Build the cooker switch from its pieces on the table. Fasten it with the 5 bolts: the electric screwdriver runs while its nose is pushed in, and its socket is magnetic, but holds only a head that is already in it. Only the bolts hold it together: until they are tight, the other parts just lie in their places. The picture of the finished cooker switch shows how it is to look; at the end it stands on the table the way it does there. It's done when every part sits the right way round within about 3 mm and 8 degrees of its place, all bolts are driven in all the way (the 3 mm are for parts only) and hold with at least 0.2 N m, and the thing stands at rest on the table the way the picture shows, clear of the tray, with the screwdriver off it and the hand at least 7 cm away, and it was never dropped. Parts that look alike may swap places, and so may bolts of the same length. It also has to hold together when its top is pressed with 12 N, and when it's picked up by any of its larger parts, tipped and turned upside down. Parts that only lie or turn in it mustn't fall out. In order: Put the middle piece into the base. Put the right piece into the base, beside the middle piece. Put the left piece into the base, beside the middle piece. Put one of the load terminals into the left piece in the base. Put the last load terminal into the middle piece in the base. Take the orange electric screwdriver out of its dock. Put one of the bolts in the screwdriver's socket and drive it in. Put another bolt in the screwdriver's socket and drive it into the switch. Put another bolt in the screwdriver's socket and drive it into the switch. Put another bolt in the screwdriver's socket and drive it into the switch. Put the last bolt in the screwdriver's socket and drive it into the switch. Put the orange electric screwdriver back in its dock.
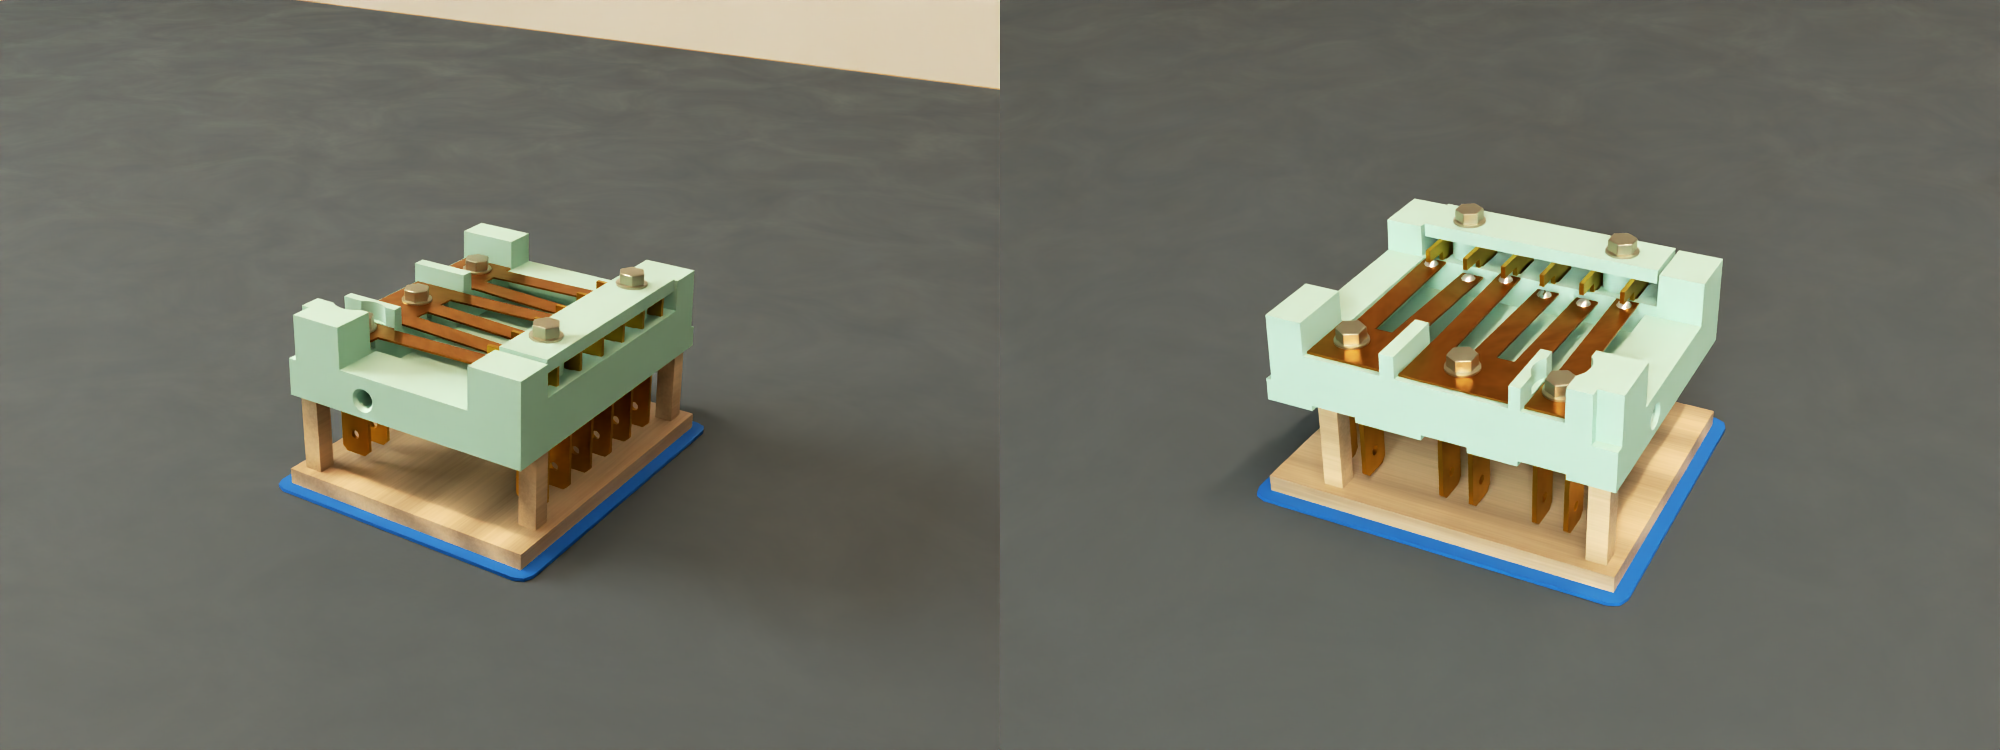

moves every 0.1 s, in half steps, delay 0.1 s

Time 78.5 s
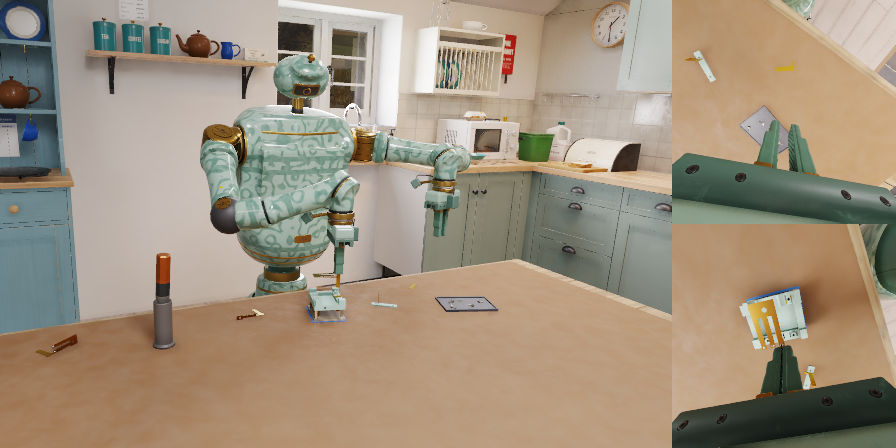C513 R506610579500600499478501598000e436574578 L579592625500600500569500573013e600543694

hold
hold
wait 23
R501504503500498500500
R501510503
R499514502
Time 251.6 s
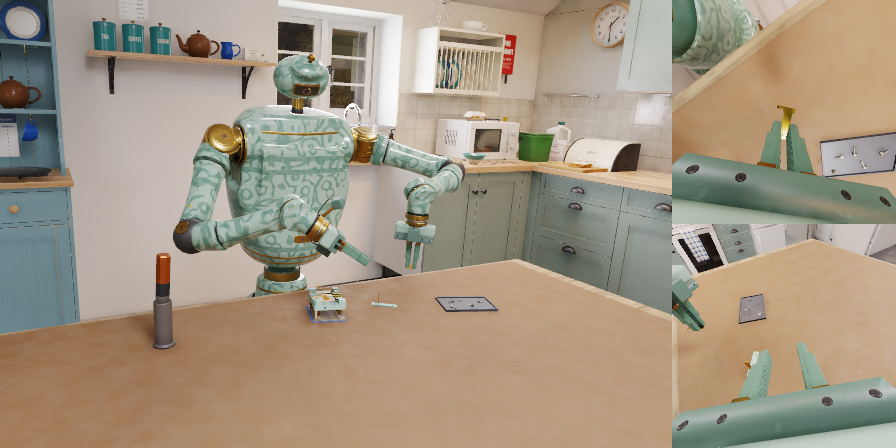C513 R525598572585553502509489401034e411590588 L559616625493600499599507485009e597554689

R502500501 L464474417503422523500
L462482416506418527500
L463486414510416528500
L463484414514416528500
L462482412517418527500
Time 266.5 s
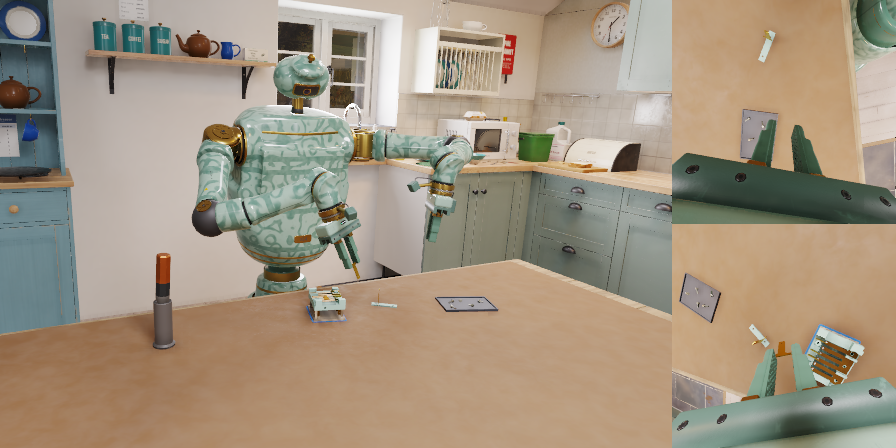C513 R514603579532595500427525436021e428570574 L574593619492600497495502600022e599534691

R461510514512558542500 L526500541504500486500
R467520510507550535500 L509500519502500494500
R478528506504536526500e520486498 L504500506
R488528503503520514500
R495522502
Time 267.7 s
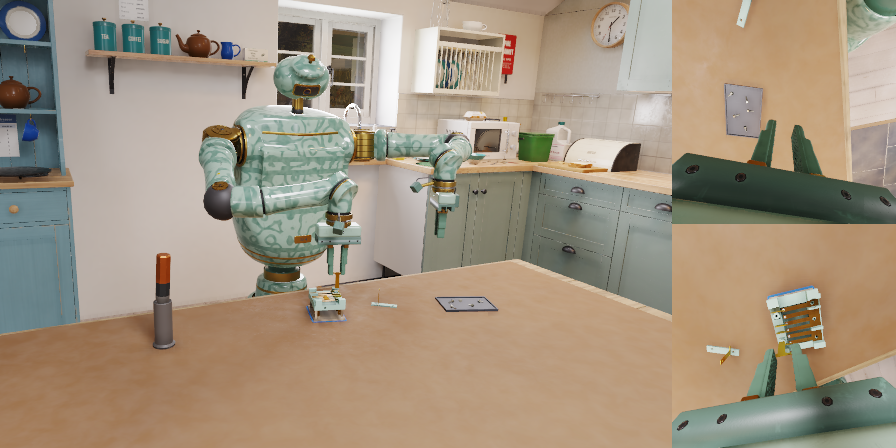C513 R505610582501600500403501477021e434563572 L579593626500600500495500600022e600533695

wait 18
R500502500
R501506498498502499500
R501512498
R501514498
R499512502
R498508506
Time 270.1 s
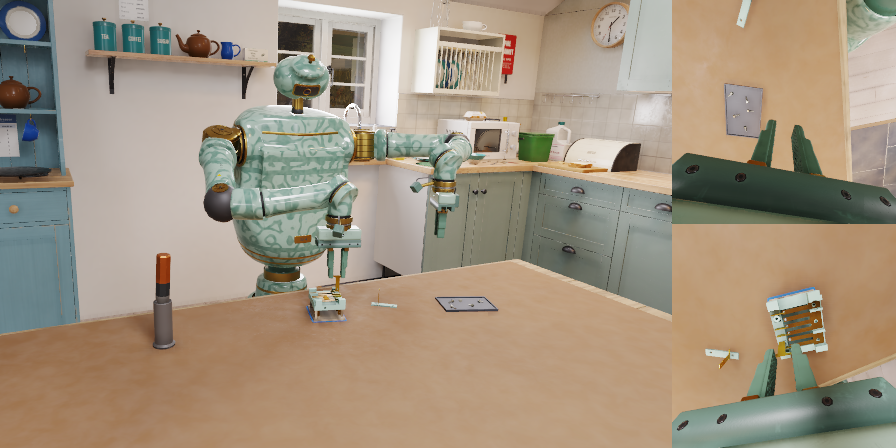C513 R506613581501600500402501478021e434565573 L579593626500600500495500600022e600533695

R497504507
R498502506
R498502504
R498504504
R499504502
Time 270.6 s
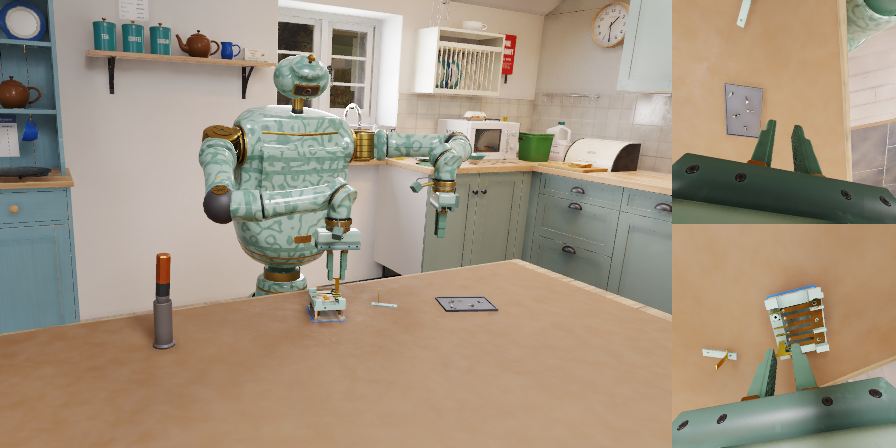C513 R505614582502600499402501478021e433565573 L579593626500600500495500600022e600533695

R500504500
hold
R499502497
R501502498
hold
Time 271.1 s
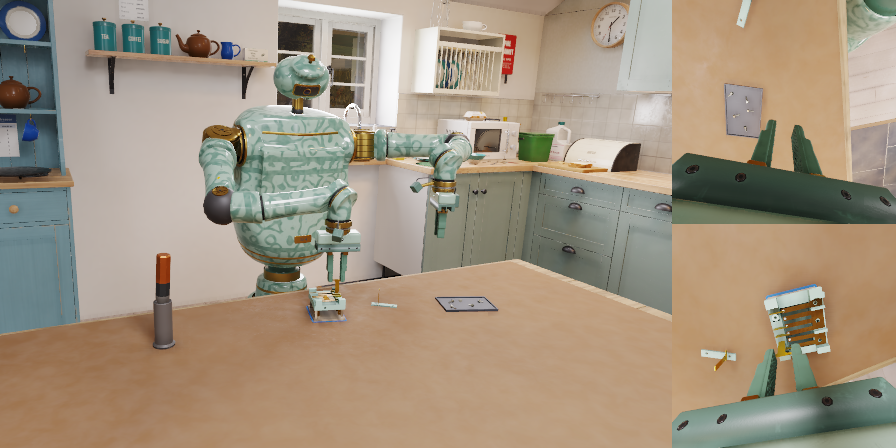C513 R505615582501600500402501478021e433566573 L579593626500600500495500600022e600533695

hold
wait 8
R499500502
R499504502
R499510502
R497514501
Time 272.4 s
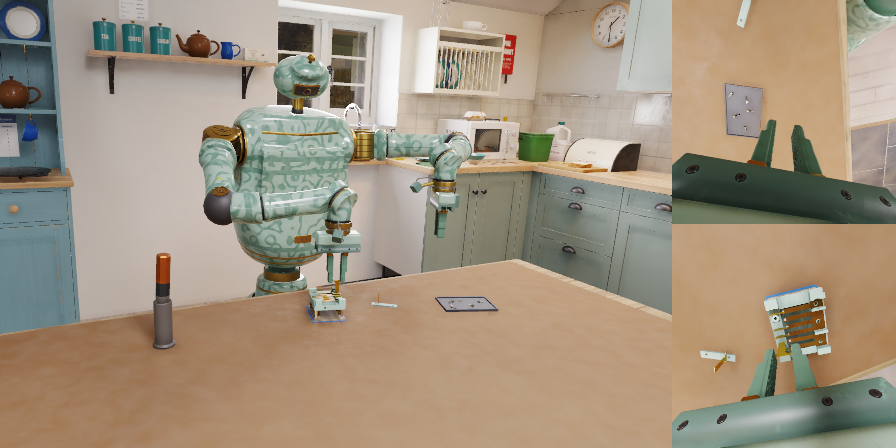C513 R505616582501600499402501478021e433567574 L579593626500600500495500600022e600533695

R497518501
R497520501
R499518502
R499516502499502502500
R499512502
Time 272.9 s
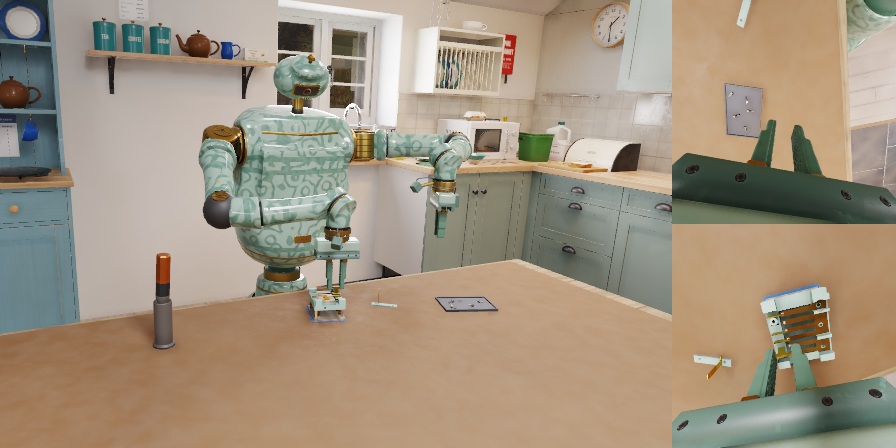C513 R505621582501600499402501478021e433570575 L579593626500600500495500600022e600533695

R500510500500500500500
R500508500
R500506500
R499504502
R500504500
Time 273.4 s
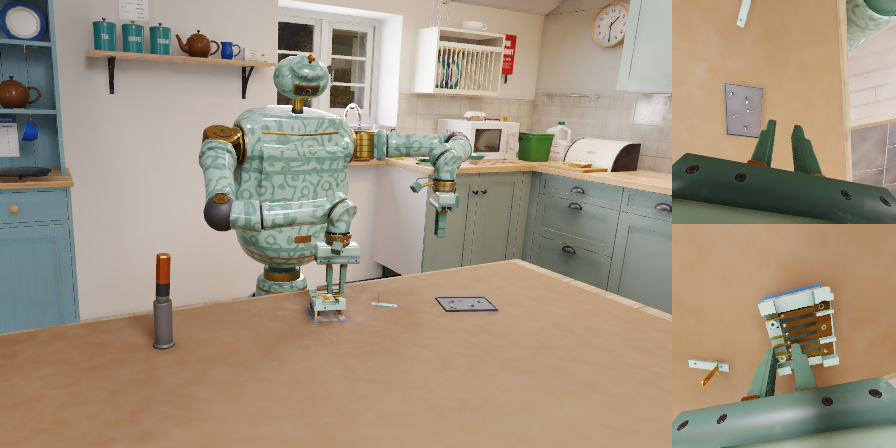C513 R505624582501600499402501478021e433571575 L579593626500600500495500600022e600533695

hold
hold
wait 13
R499500502
R499500502500500500515
R499500502500500500506
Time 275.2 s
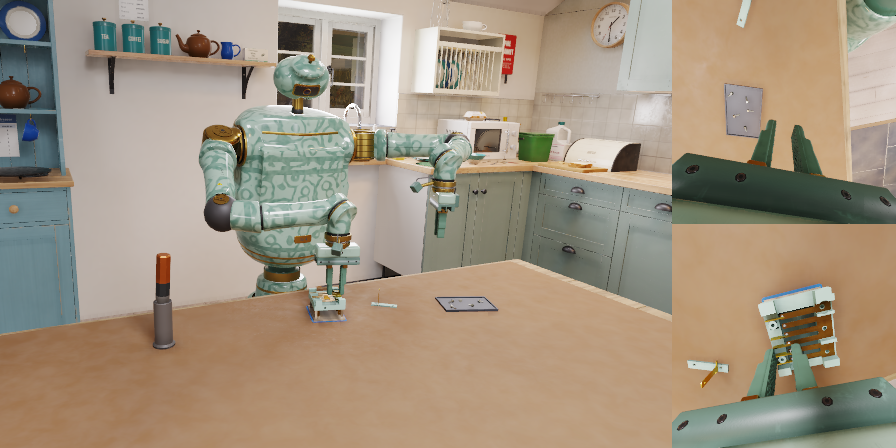C513 R505624582501600499402501478021e433571575 L579593626500600500495500600022e600533695

hold
hold
hold
hold
hold
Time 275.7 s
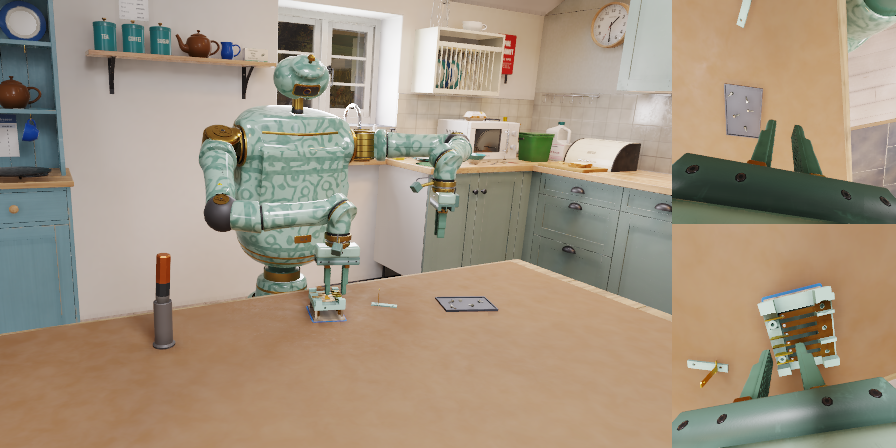C513 R505624582501600499402501478027e433571576 L579593626500600500495500600022e600533695

hold
R500498500
R500496500
R500486500e500498500
R500474500
R501466503500500500509
R499468502
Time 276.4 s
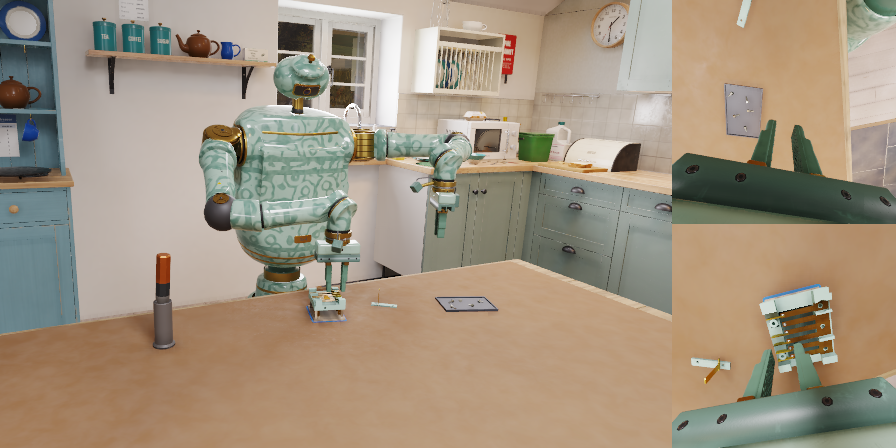C513 R506620582501600499402501478027e434569575 L579593626500600500495500600022e600533695

R499476502
hold
R500496500
hold
hold
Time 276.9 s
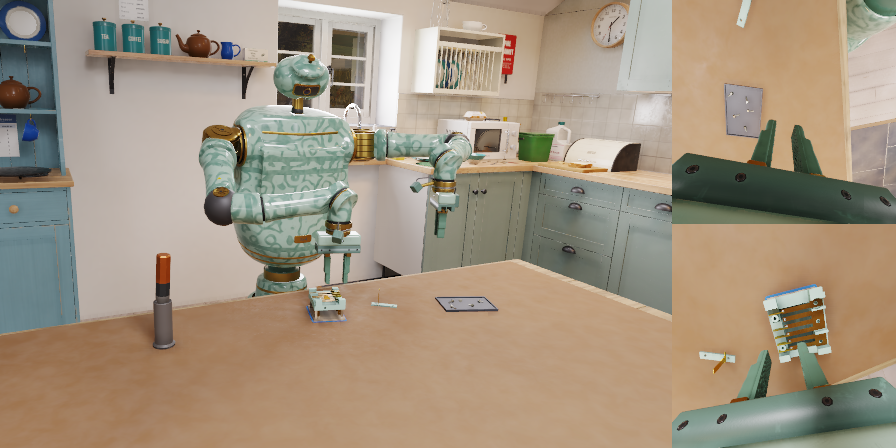C513 R506616582501600499402501479036e434566574 L579593626500600500495500600022e600533695

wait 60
R498498499501498498500 L498500499500502500500
R494494498504490491500 L487506490500516500500
R492488494510478482500 L471514477500532500500
R489478491514464471500 L451524462501552498500
R486472487515452461500 L438530452501570498500
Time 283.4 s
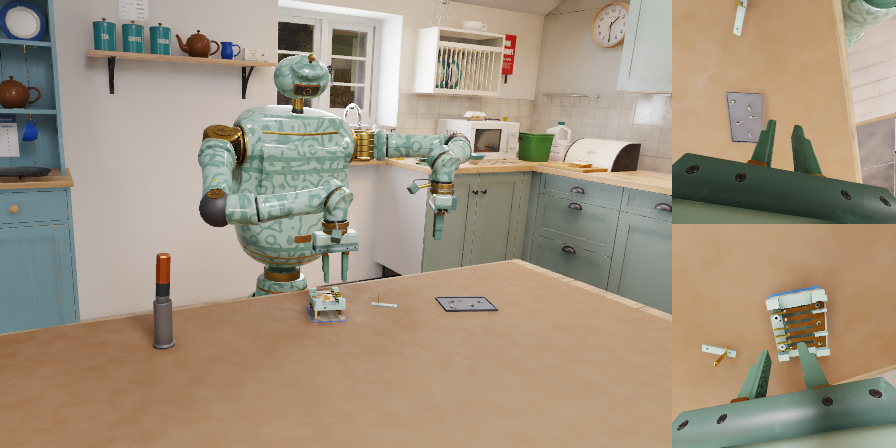C513 R505614581510599505406511467036e426570574 L575595623500600500512500599022e599535688

R484468487513448454500e422542519 L431532449500578500500
R483466488511448450500 L430532450499580502492
R483466488507450449500 L433532449497580501500
R481466488503454447491 L434534450498578499500
R481464488498456443500 L433534447498580499500
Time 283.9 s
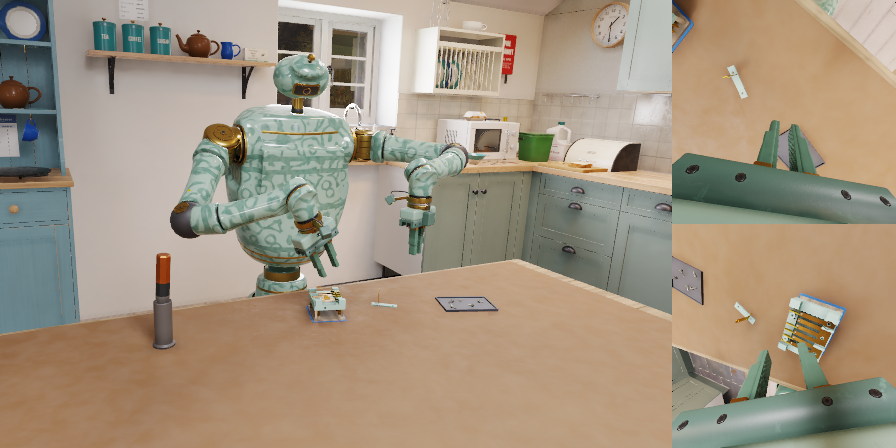C513 R500605578544586527445550433035e407579579 L557604608500600500576500565014e592544668

R483464488497458440500 L433534447500580500500
R485462489494462439500e471540538 L434532452500578500500
R484460487490464437500 L433530454497576501500
R480460487488468436500 L444524463497564501500
R478460486486472435500 L460516472498546499500
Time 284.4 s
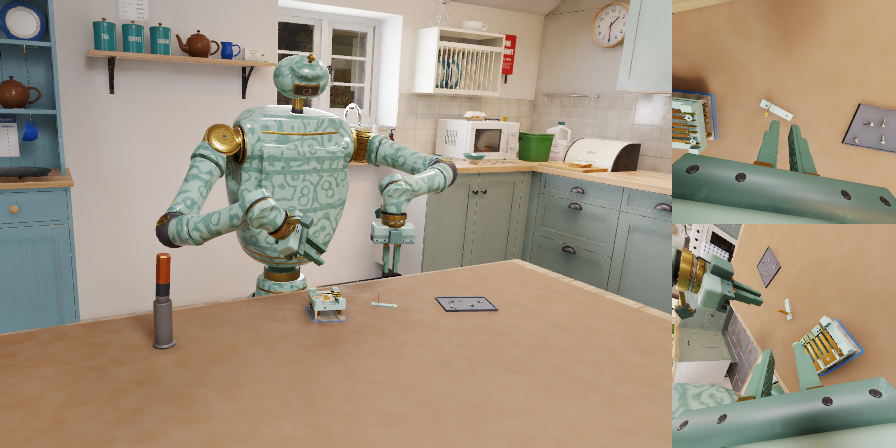C513 R496595574571554545505559420027e398588589 L539613595500600500600500498014e579553653

R476460485483478434500 L480510485498526499500
R477460483481482433500e513538536 L493502495
R478458484482486431500 L500498500
R480458485482490431500
R481466488483496443500
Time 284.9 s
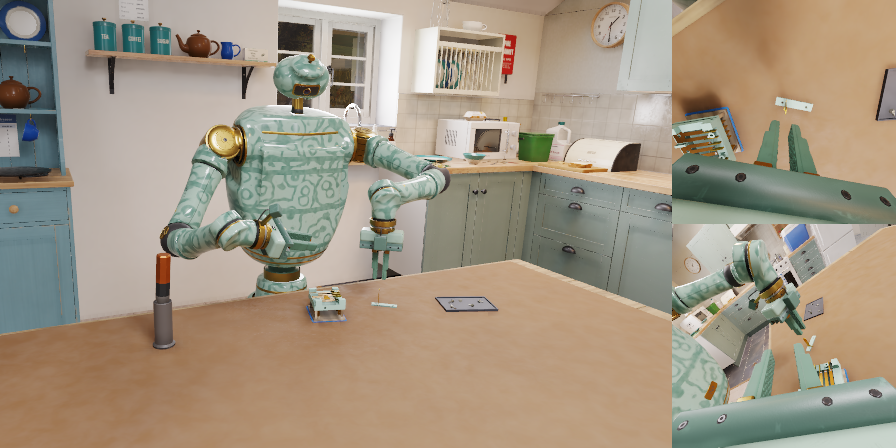C513 R489584570584513553548527417027e402597597 L535615591500600499598500482014e577555651

R484476491488498458500
R493486495494498478500
R498494499499500493500
hold
hold
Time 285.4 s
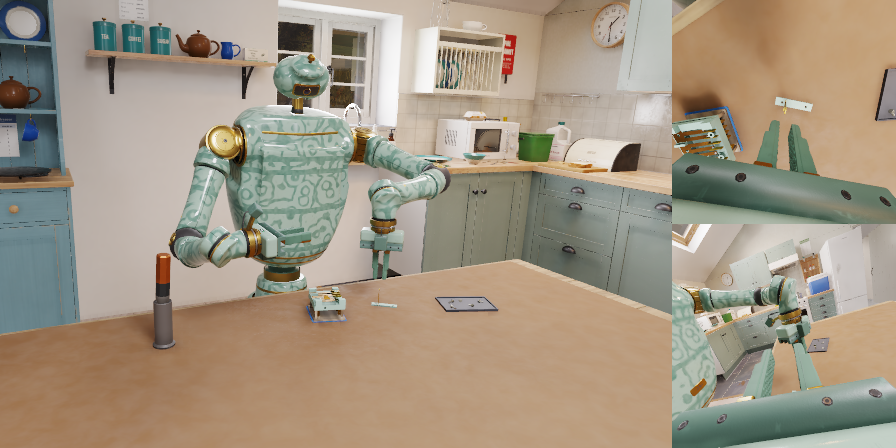C513 R486579568584495554554507416027e404599599 L535615591500600499598500482014e577555651

hold
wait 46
L499500502
L500506504
L501514507500498500500
L501526509
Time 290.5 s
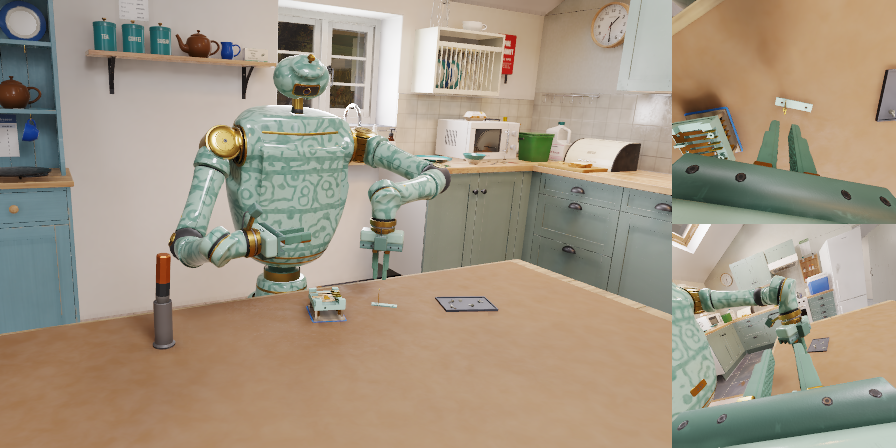C513 R486579568584495554554507416027e404599599 L535616592500600499599500483014e577556651

L498536510502498501500
L499538508
L498534506500498500500
L498526504
L501520503
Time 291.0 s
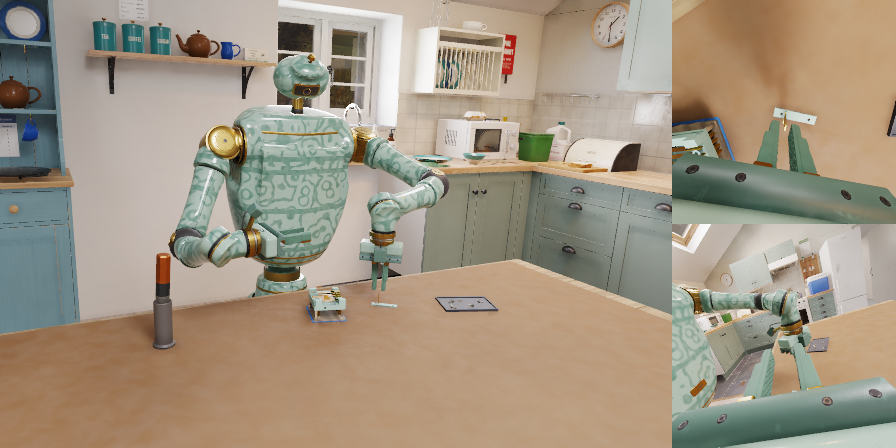C513 R486579568584495554554507416027e404599599 L535625594500600500599500484014e576561652

L502514501
L502508501
hold
hold
hold
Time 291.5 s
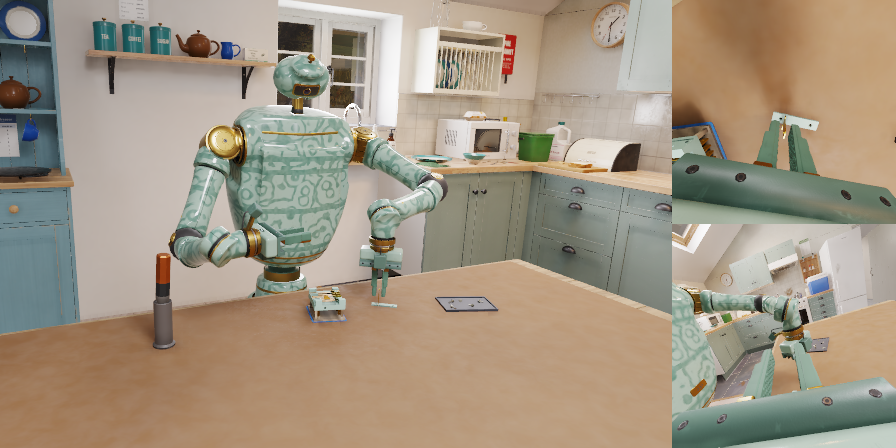C513 R486579568584495554554507416027e404599599 L535628594500600500599500484014e576562653

hold
hold
hold
hold
hold
hold
hold
hold
hold
hold
hold
hold
hold
hold
hold
hold
hold
L499500502500500500486
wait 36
R503498499499502497500 L500496500
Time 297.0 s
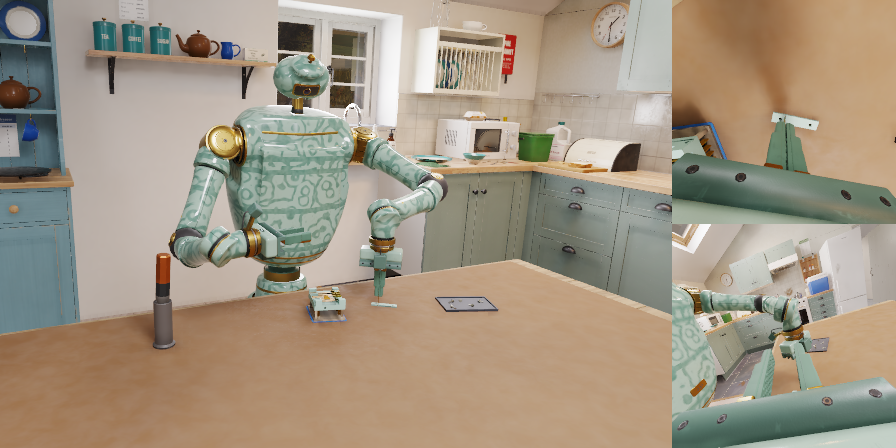C513 R486579568584495554554507416027e404599599 L535628594500600500599500484000e576562653

R508498497499508491500 L499490502
R517494496503514484500 L499480502
R527490494503522477500 L498464499
R535488495503524473500 L495448496498498504500
R541488500501520477500 L492434494496496509500
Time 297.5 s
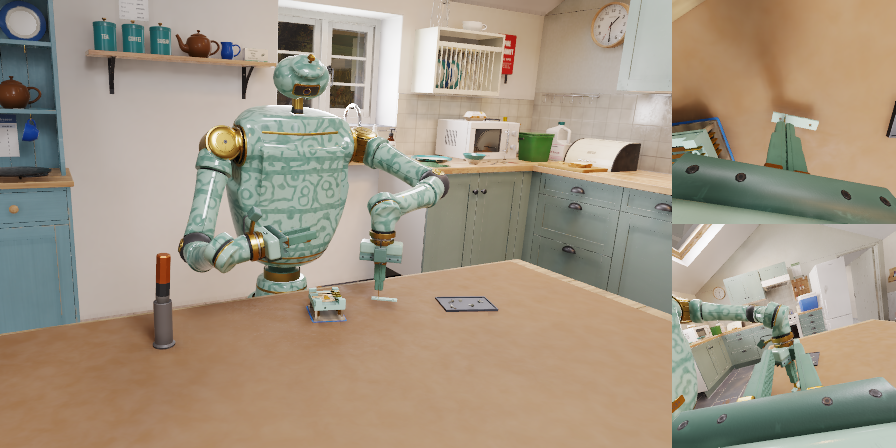C513 R492578566589480541542501409027e411605607 L535621594499600499599501485000e577558652

R541488505503514484500 L486424487494492519500
R534488508 L475420478490488533500e516486513
R521492507501502498500 L464422472487482545500
R509494504 L461424468488478554500
L460430466487478560500
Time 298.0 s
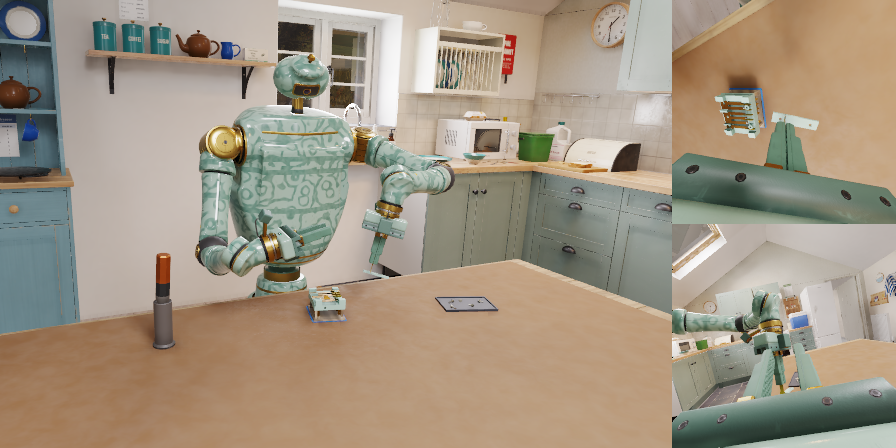C513 R499575568590473535536499407027e419608612 L526598587462592486593538498000e582555656

L460434461488478563500
L458434460490480563500
L457436462492482564500
L457436462494482565500
L460434461498484566500
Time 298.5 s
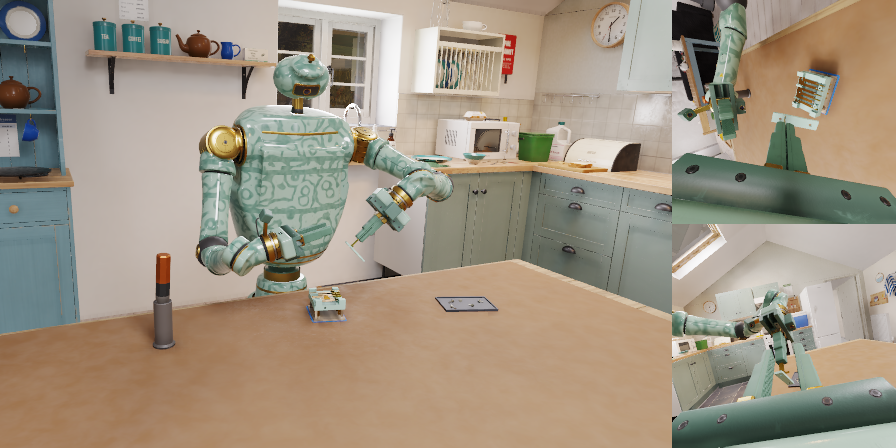C513 R499575568590473535536499407027e419608612 L516582577425560472560580507000e581564660

L467438466498488560500
L474450474498492549500
L483466484498494534500
L490486493499498517500
hold
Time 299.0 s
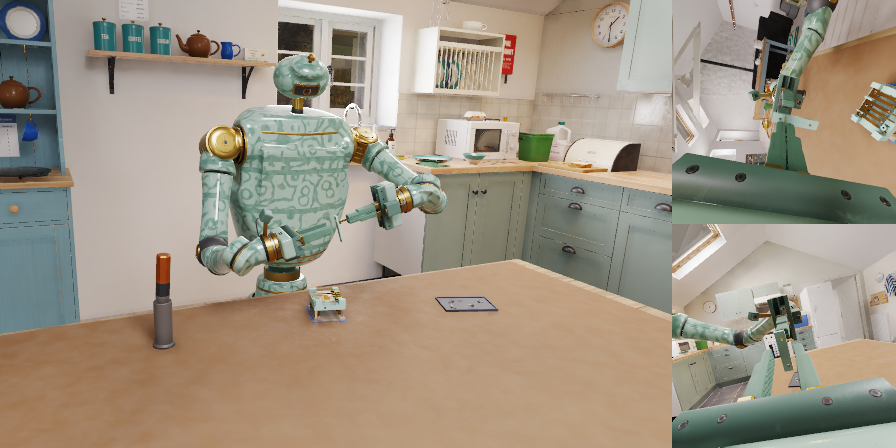C513 R499575567590473535536499407027e419608612 L510571571410528466526596510000e575572659

L500500500
hold
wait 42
R505500504
R509498508501500498500
R517496512503500499500
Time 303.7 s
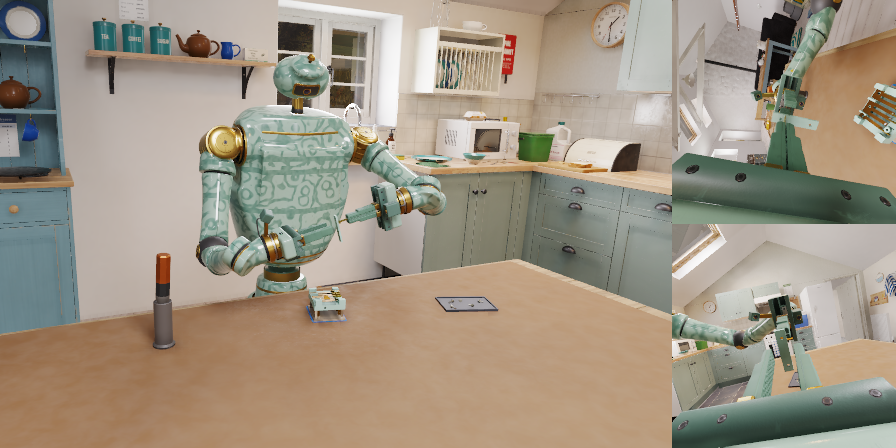C513 R501575568590472535536499407027e419608612 L510571571410527466526596510000e575572659

R520496513503502499500e520504513
R519496511
R516494509
R511496505
hold
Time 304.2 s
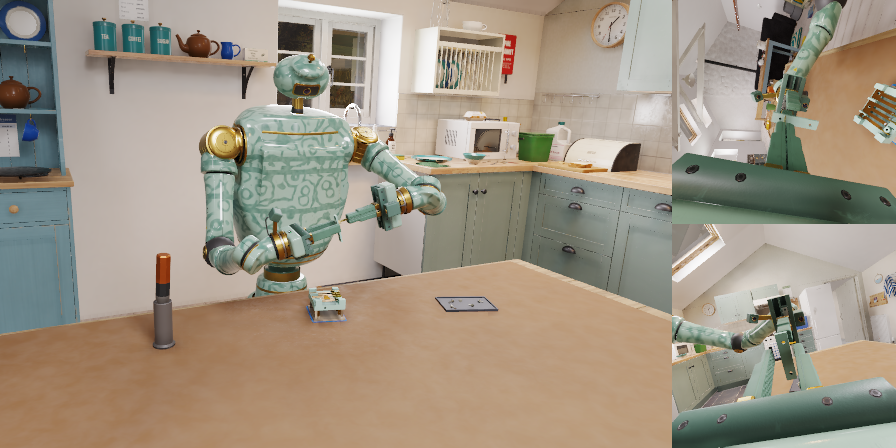C513 R505574570590472534535500406027e423608614 L511571571410527466526596510000e575572659

hold
R500498500500500500473 L497498501
hold
hold
hold
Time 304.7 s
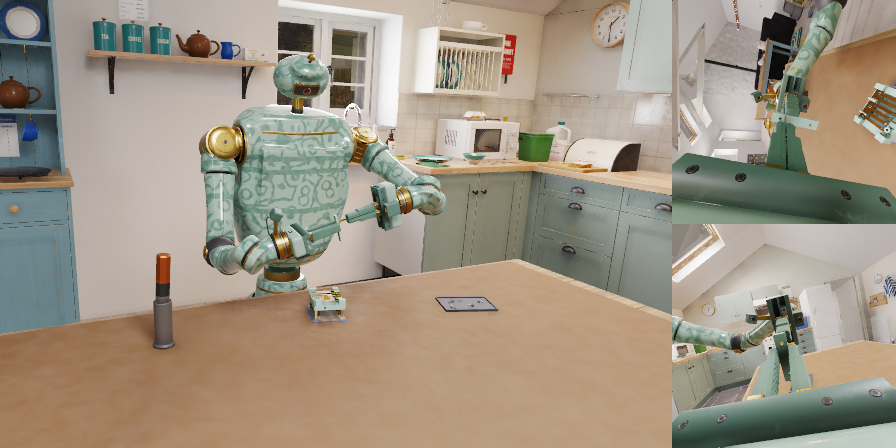C513 R505574570590472534535500406014e423608614 L510571571410527466526596510000e575572659

hold
R501498503
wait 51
L498500499500498500514
hold
hold
hold
hold
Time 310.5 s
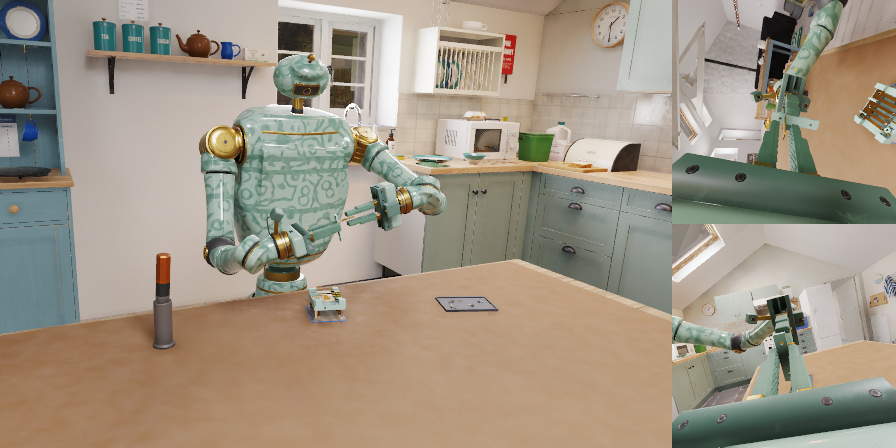C513 R506574570590472534535500406014e423608614 L510571571410527466525596510014e575572659

L499498502
L501496503
L508494506
R499500502 L520492509
L537488516501502498500
R501502503502498505500 L553488525502502494500
R505506504508496517500 L569500538504500485500
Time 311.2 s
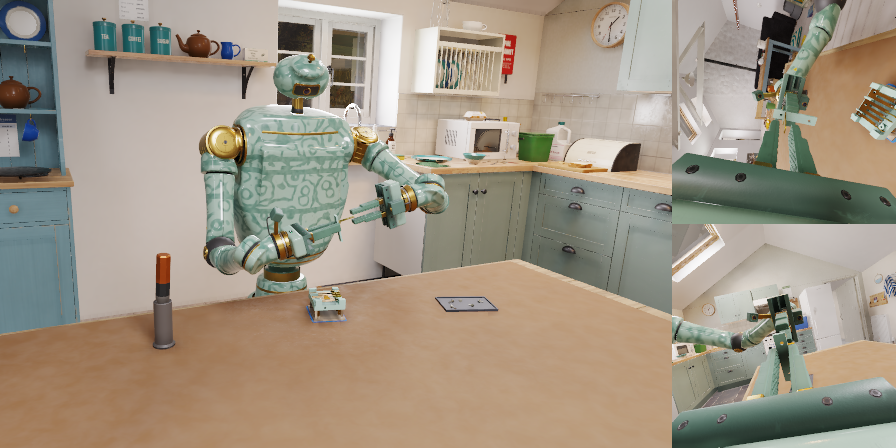C513 R505575571590472534535500406014e423608614 L516569573410528466527596510014e579570662

R506512507513496532500 L578516551509500473500
R507520509519496547500 L582528563515500461500
R508526512524496560500 L580534571519502451500
R509530510526500566500e457472449 L581538574520502448500
R508530508526506566500 L585540576521500446500
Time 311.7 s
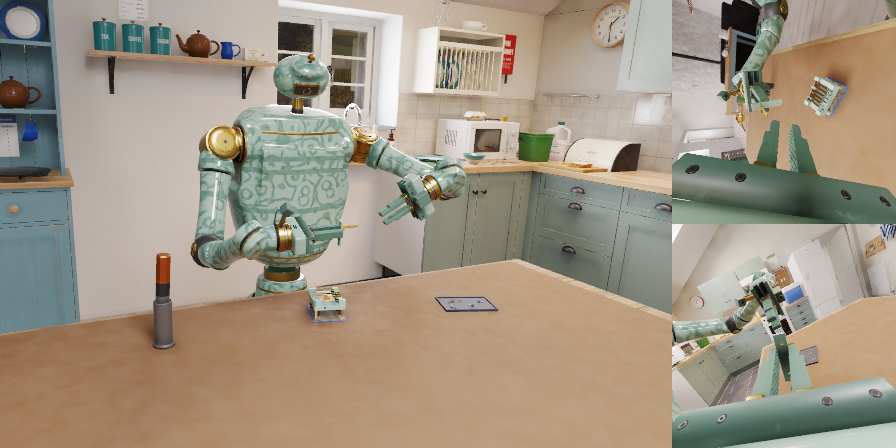C513 R508581573593509535530534411014e413604604 L540576591428563472559577522014e592558676

R506530507527510564500 L589542577521500446500
R502530505525514563500 L587540576521502446500
R500528504524518565500 L587538576521502446500
R499528506523522564500e503446442 L583534575523500447500
R499526506519528563500 L585534576523500447500
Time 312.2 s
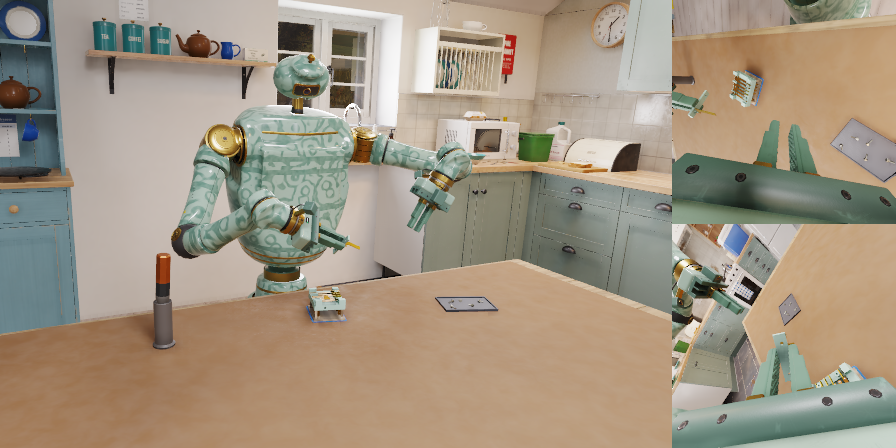C513 R509588574581550530492560420014e408591588 L561586609463592485586540532014e598547688

R499526506517532562500 L582530572520500448500
R498524506513536560500 L566524559516500457500
R496524505510538559500 L548518545513502471500
R496522505508540558500 L525510524507502483500
R498522506504542556500 L508502508
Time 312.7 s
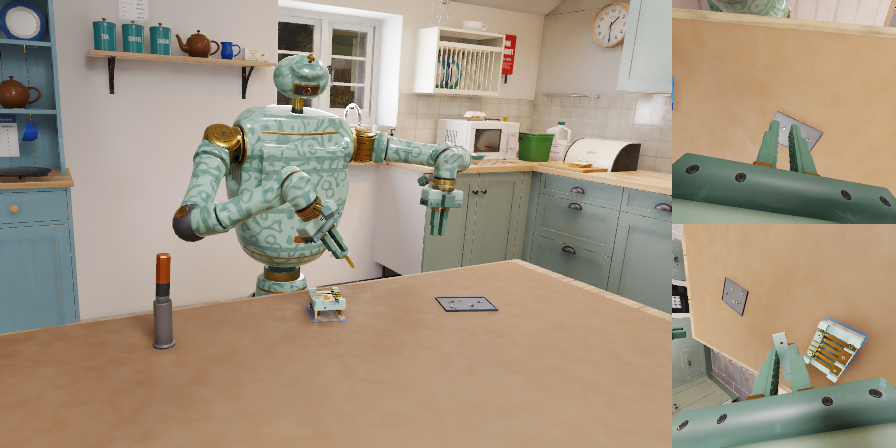C513 R509596575550585516437548440014e417574575 L579592625499600499594501535014e600543694

R498524506501546555500
R498526506495546552500e568448483
R494532504492540544500
R494538504492534534500
R497534503494520519500
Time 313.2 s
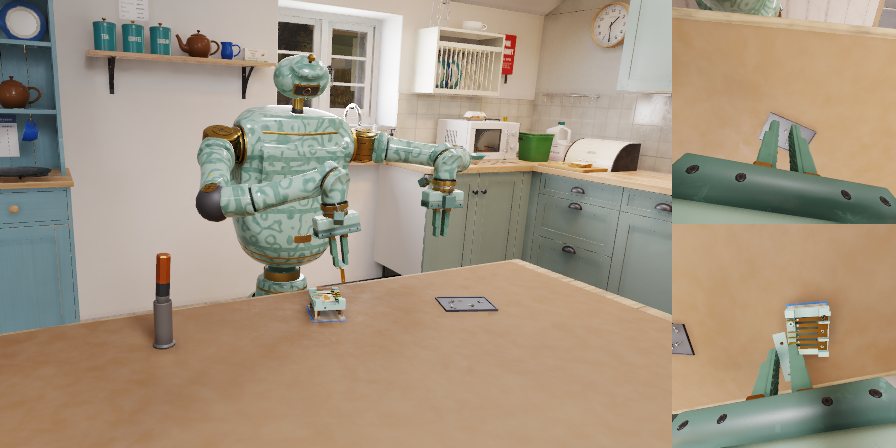C513 R508604576509600501404509472014e433562572 L579592625500600499594500535014e600543694

R499528502497508507500
R499516502499502502500
hold
hold
hold
hold
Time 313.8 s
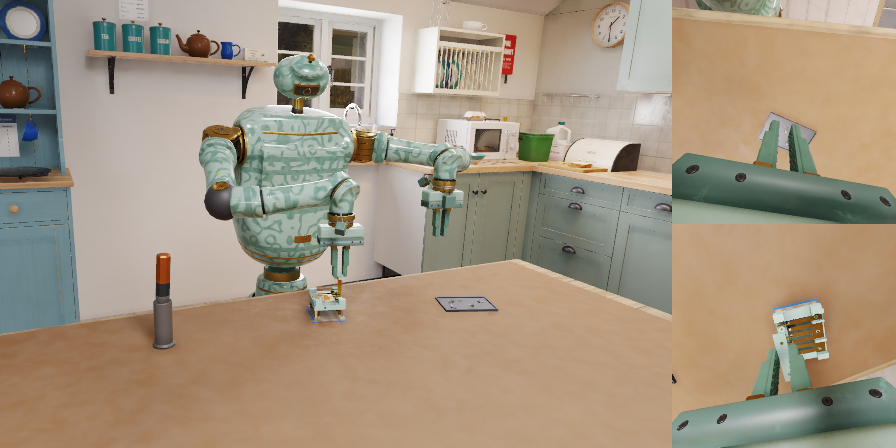C513 R507609576503600499403503478014e434563572 L579592625500600499594500535014e600543694

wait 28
R500502500
R500504500
R500508500
R502512501
R502510501499502502500
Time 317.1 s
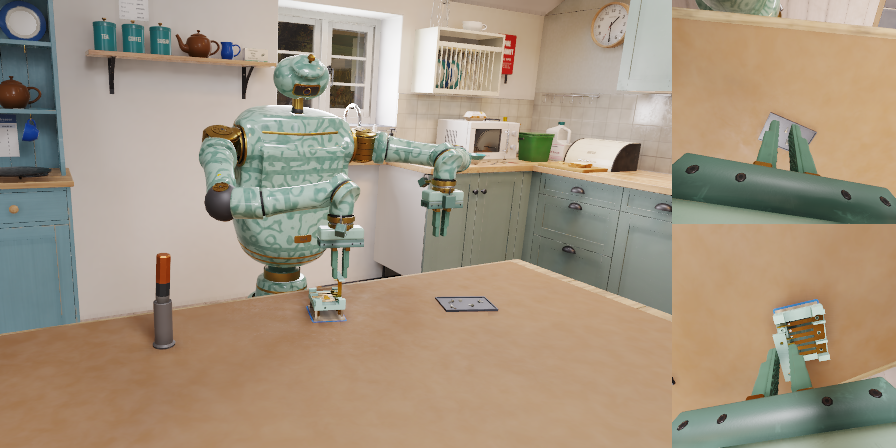C513 R508612576503600499402502478014e435564573 L579592625500600499594500535014e600543694

R501504498
R500502496
R500504496
R502506496
R501506498
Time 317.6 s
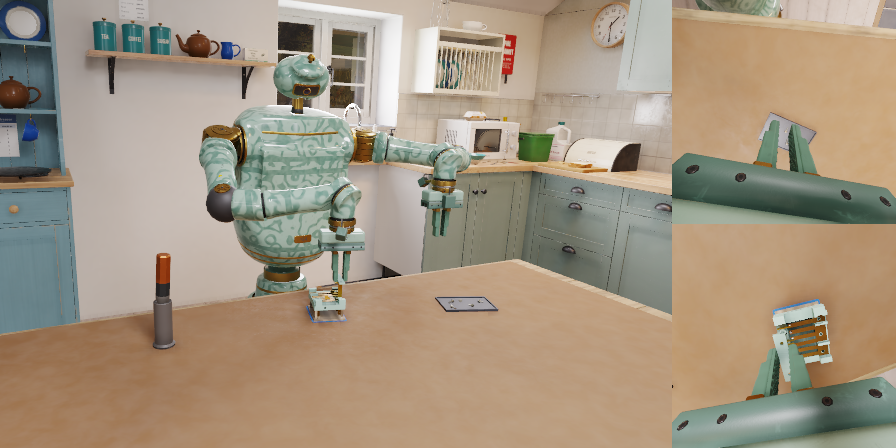C513 R508613576502600500402502479014e435565573 L579592625500600499594500535014e600543694

hold
R498504499
hold
hold
R500502500
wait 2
